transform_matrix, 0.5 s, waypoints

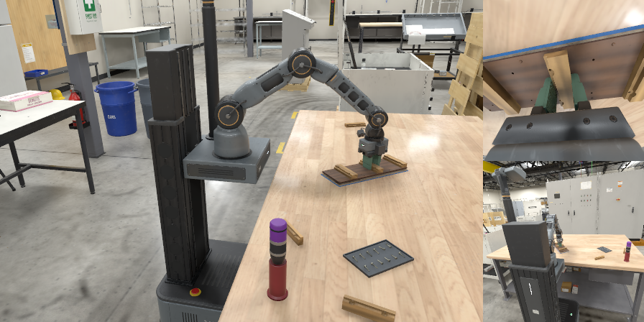R 591 72 30, 0 0 -100, 80 60 0, 27. Base. Camera 449 -1355 616, -23 89 -38, 97 24 -3
matrix: -0.595 0.804 0.002 0.591 0.804 0.595 0.002 0.072 0.001 0.003 -1.000 0.030; gripper: 0.027
base: 0.000 0.000 0.000

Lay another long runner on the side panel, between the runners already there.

matrix: -0.601 0.799 0.004 0.591 0.799 0.601 0.004 0.072 0.001 0.006 -1.000 0.029; gripper: 0.037
